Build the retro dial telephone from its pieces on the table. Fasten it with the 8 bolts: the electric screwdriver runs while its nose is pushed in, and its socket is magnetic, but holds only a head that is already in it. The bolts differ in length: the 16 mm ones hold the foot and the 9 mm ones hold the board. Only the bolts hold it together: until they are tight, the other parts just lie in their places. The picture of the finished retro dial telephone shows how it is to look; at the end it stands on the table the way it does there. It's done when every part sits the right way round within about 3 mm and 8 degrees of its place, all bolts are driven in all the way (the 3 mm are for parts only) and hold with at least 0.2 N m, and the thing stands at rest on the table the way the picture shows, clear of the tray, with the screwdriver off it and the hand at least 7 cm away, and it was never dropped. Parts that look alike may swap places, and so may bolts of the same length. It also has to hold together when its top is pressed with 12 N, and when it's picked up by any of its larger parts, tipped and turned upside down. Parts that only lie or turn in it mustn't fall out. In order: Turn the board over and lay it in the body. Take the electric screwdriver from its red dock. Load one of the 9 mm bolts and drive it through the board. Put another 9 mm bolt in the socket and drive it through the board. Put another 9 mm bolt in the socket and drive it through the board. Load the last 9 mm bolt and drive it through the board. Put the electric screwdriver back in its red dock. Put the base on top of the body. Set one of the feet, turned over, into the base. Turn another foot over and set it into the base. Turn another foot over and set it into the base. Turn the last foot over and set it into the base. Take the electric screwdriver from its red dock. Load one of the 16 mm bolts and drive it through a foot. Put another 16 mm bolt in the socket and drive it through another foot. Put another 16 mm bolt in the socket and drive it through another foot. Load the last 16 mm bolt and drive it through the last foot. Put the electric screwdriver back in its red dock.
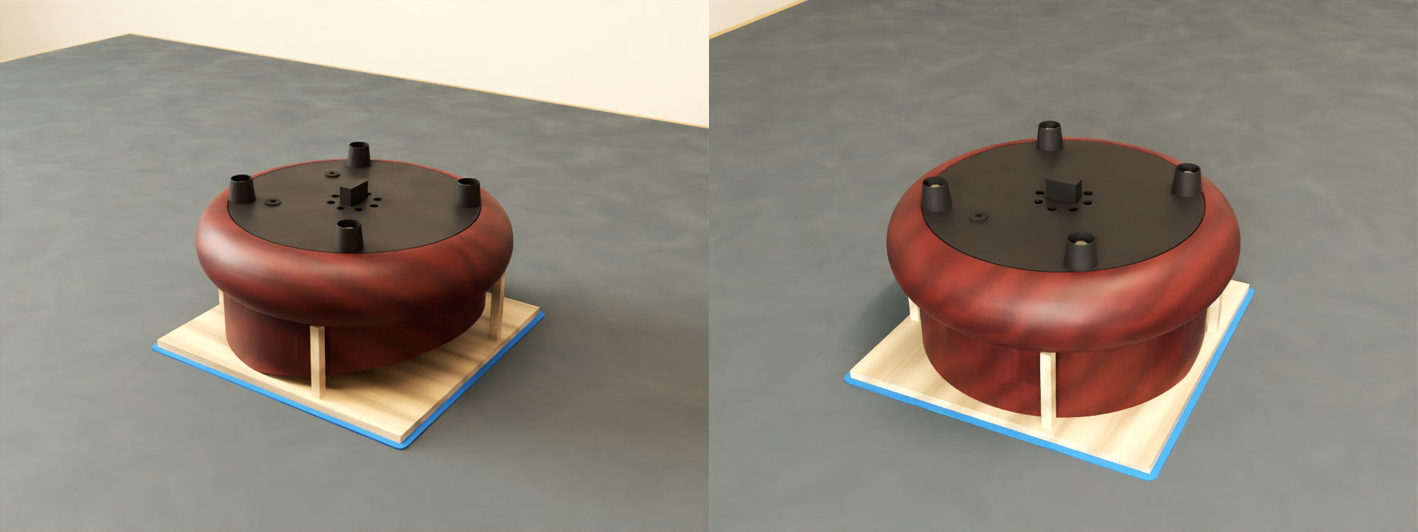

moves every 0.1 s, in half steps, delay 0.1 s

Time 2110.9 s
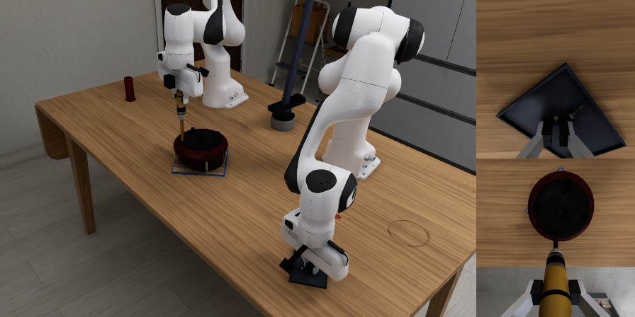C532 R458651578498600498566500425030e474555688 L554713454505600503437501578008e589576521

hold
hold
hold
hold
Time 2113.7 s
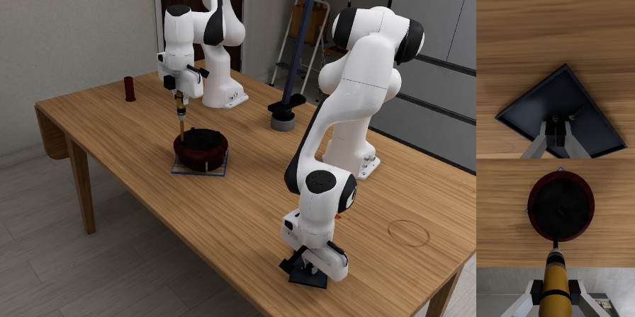C532 R458652578498600499566500425030e474555688 L554713454505600503437501578002e589577521

hold
hold
hold
R498514501
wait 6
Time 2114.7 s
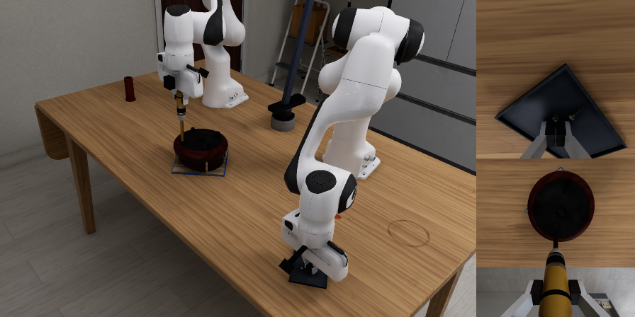C532 R458652578499600499566500425030e474555688 L554713454505600503437501578002e589577521

hold
hold
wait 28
L500492500
L498476504
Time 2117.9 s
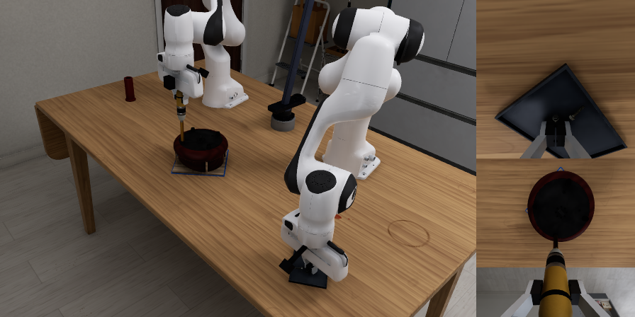C532 R458652578499600499566500425030e474555688 L554713454505600503437501578002e589577521

L492464513501492502500
L485460526502480503500
L482462536508462504500
L480466540515442506500
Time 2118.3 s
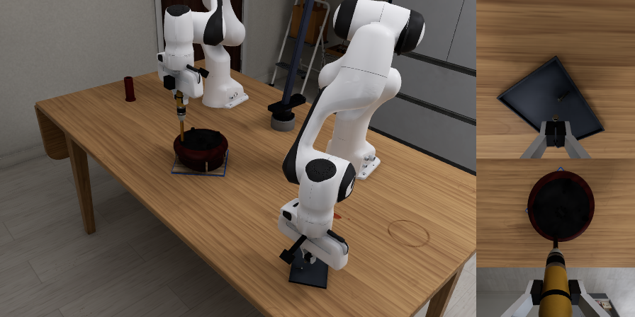C532 R458652578499600499566500425030e474555688 L552706458503600504429499571002e590572525

L480470543519428508500
L478472544520422507500
L476474545522422503500
L476476545526422501500
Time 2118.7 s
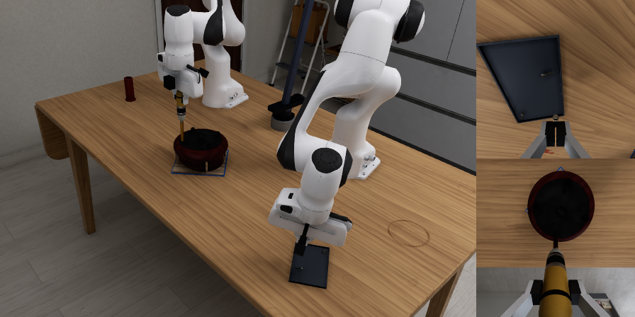C532 R458652578499600499566500425030e474555688 L548700467492598516404488524002e590567531

L476478545529424498500
L476480545530426497500
L476482548534428495500
L476482548534428492500
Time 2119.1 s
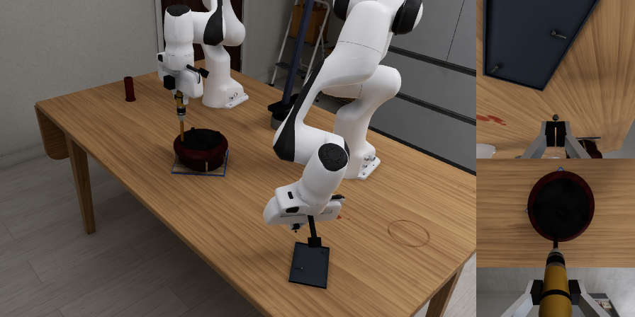C532 R458652578498600499566500425030e474555688 L543695477481594528406491466002e590563536

L475482546537430490500
L476482548539432488500
L476484548540432487500
L476486548541434484500
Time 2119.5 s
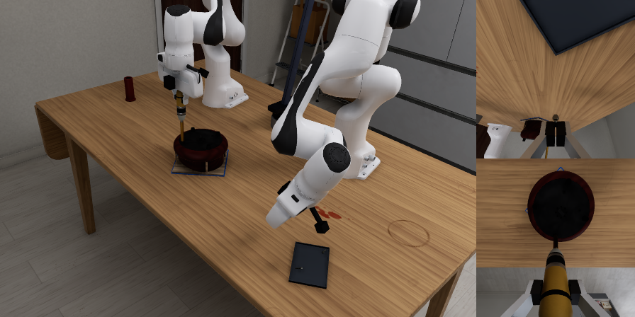C532 R458652578498600499566500425030e474555688 L538692487470587540436513424002e590561540

L476486548544436482500
L478486547547438480500
L478486547549440478500
L475486546549442478500
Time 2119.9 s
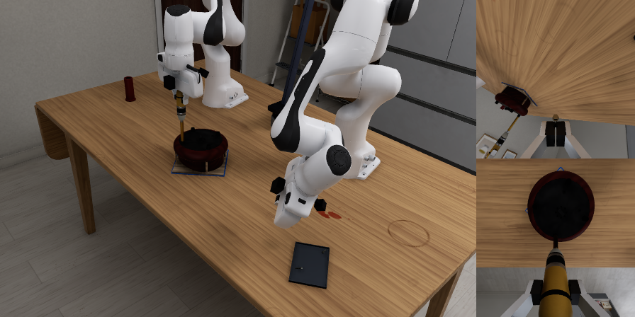C532 R458652578499600499566500425030e474555688 L533689498460577550481546413002e589560542

L475486546551444474500
L476488548552446473500
R500504500 L474488549554450472500
R500488500 L474490549556452471500
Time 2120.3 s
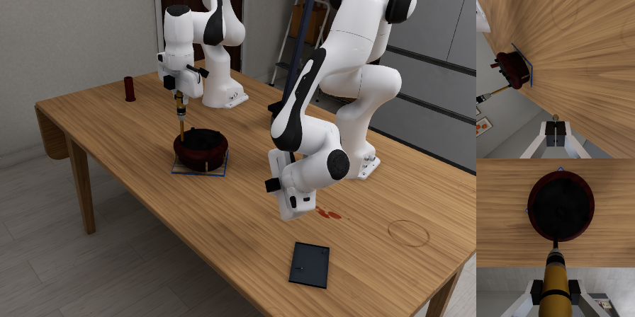C532 R458652578499600499566500425030e474555688 L528686508452566558526574438002e588559544

R504470499 L476490548559454468500
R509460496 L476490548559456468500
R522444483 L473488548559460466500
R543436470 L473490548561462464500
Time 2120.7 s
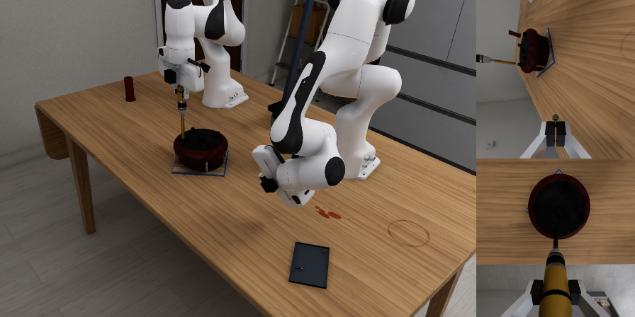C532 R459646577498600498566500425030e475554690 L523684518445552565559580487002e587559544

R560432457 L475490546562464463500
R571438452 L475492546562468463500
R576446448 L475492546562472463500
R582456446 L475492546564474462500
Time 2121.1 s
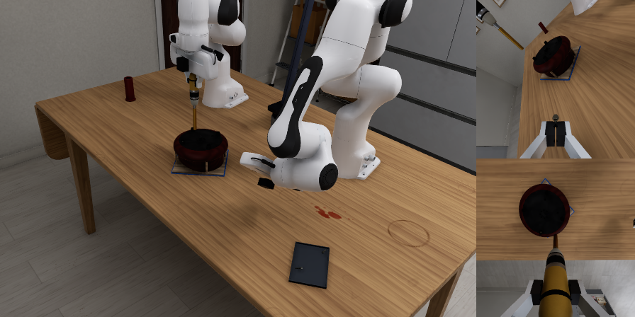C532 R472632569498600498566500424030e476555687 L517682528440537571576555536002e585560543

R585464444 L472492546564476462500
R586474441 L470492547561480464500
R587486440 L472494546547486472500
R586500441 L473496540528492484500
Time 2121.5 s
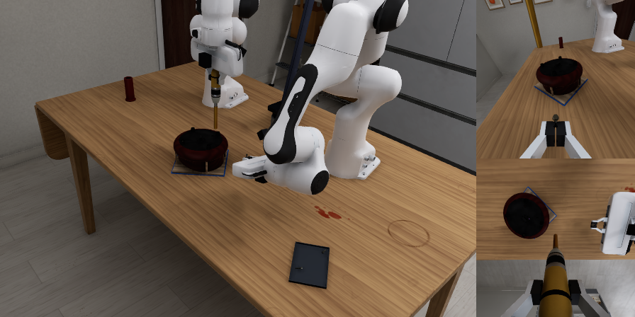C532 R490626556498600498566500424030e476559677 L511680538436522573576510564002e583562540

R571514452 L475498534512498493500
R548524467 L479502528
R526526481 L483502520
R510526493 L484504519
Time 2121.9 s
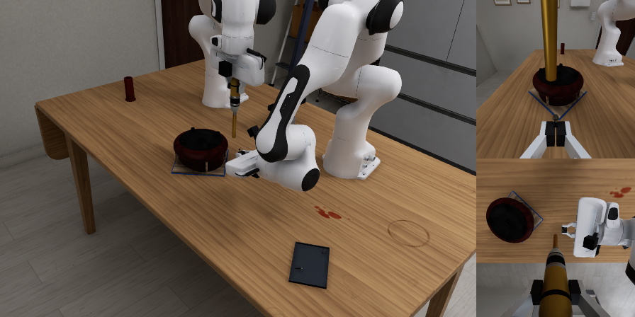C532 R503629547498600498566500425030e477567665 L506680545435519574575500566002e580563541

R503522498 L488504514
R500522500
R500516500
R498508501
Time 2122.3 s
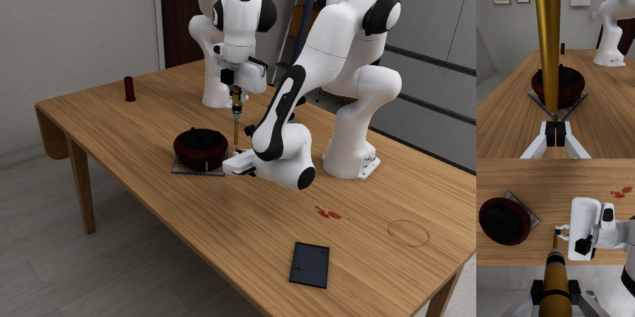C532 R504634547499600498566499425030e477568664 L504681547435519574575500566002e579563541

hold
hold
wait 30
R503500500
R504504502
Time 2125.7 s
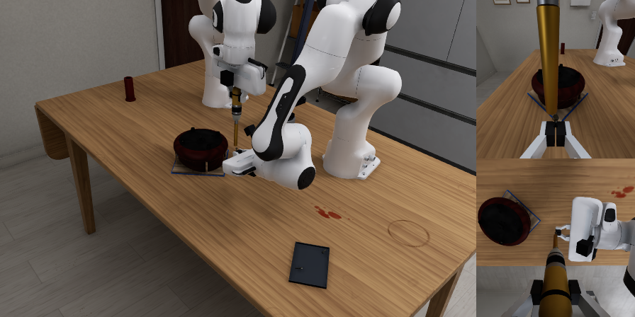C532 R504635547499600498566499425030e477568664 L504681547435519574575500566002e579563541

R504508502
R504508502
hold
R501502502
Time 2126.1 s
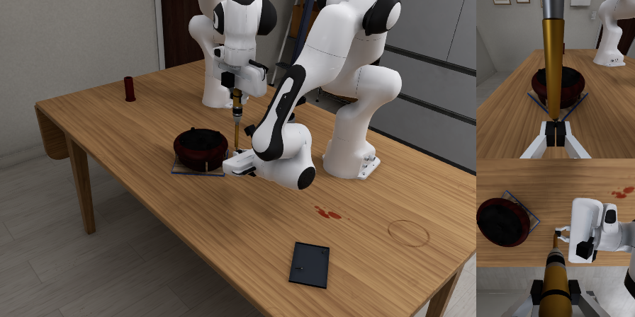C532 R504636547499600498566499425030e477568664 L504681547435519574575500566002e579563541

hold
hold
hold
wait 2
R500504500
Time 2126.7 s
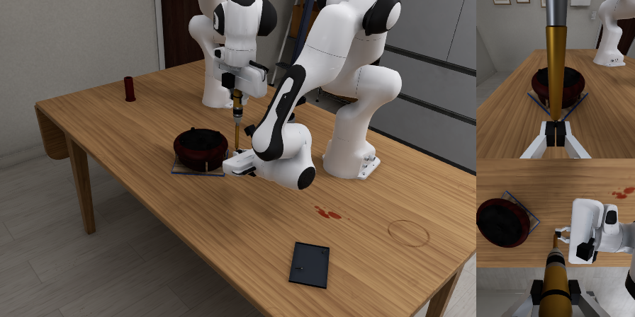C532 R505637547499600498566499425030e477568664 L504681547435519574575500566002e579563541

R500508500
R500508500
R500508500 L500498500
R500508500
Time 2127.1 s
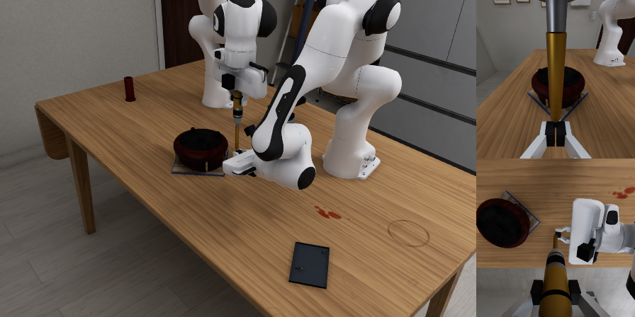C532 R505637547499600498566499425030e477568664 L504681547435519574575500566002e579563541

R500510500
R500510500
R500510500
R500510500
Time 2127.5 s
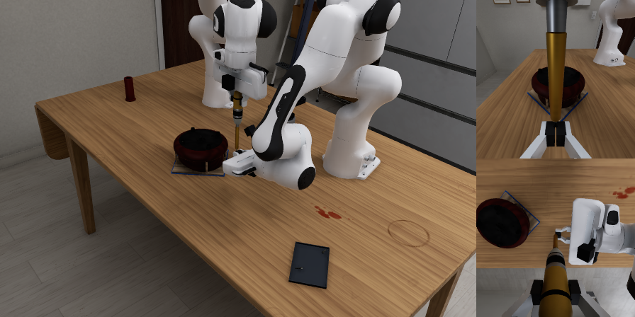C532 R505638547499600498566499425030e477568663 L504681547435519574575500566002e579563541

hold
R500510500
hold
hold
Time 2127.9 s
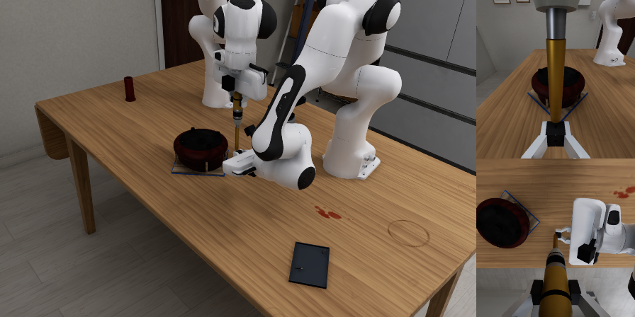C532 R504639547498600498566500425030e477568663 L504681547435519574575500566001e579563541

hold
hold
hold
Re514498502
hold
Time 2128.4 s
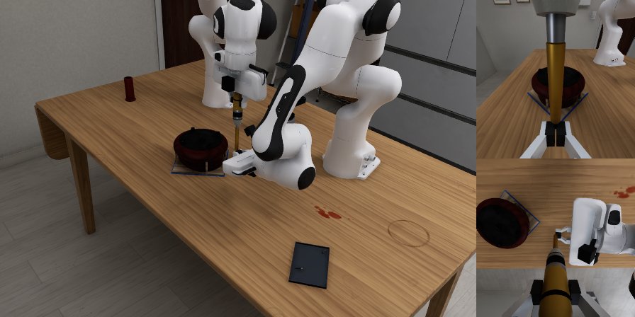C532 R504639547498600498566500425030e477569663 L504681547435519574575500566002e579563541

hold
R501510502
hold
R500510500
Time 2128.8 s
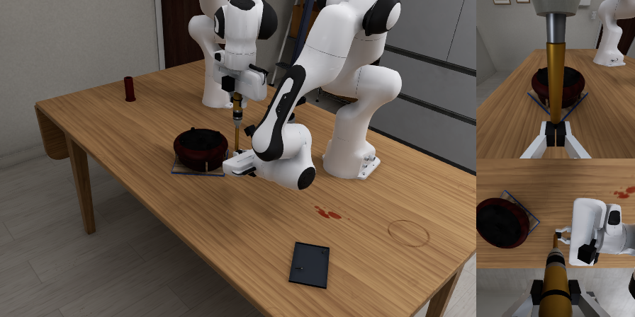C532 R504639547498600498566500425030e479568664 L504681547435519574575500566002e579563541

R500510500
hold
hold
hold
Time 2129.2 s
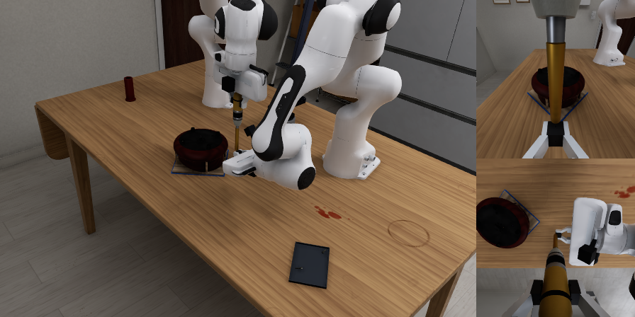C532 R504639547498600498566500425030e479568664 L504681547435519574575500566000e579563541

hold
hold
hold
R501506502
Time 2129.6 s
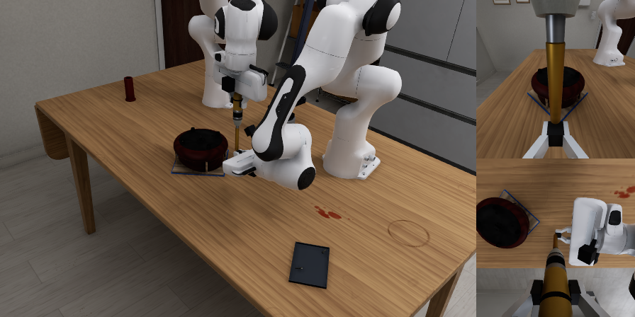C532 R504639547498600498566500425029e479568663 L504681547435519574575500566000e579563541

hold
R503504500
hold
hold
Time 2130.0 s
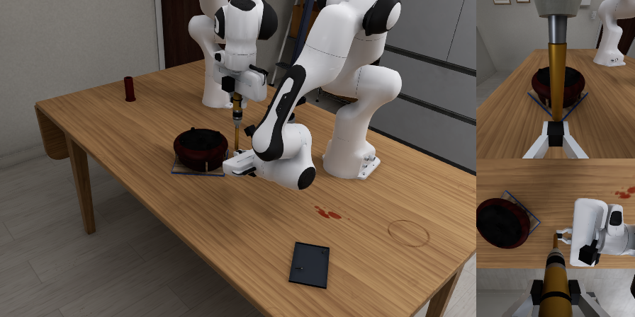C532 R504639547498600499566500425029e479568663 L504681547435519574575500566000e579563541

R500498500500500500500 L500500500
hold
hold
hold
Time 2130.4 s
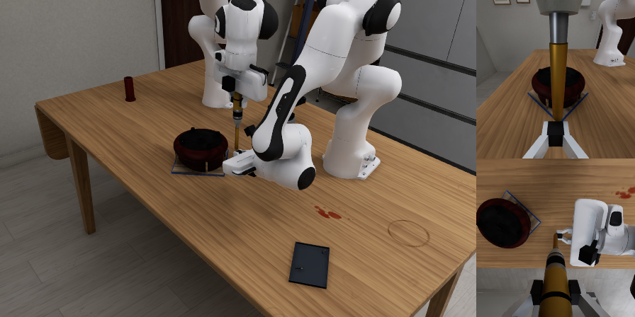C532 R505639547497600499566501425029e479568663 L504681547435519574575500566000e579563541

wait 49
L502500499
L508498491
L515496484
L519494478
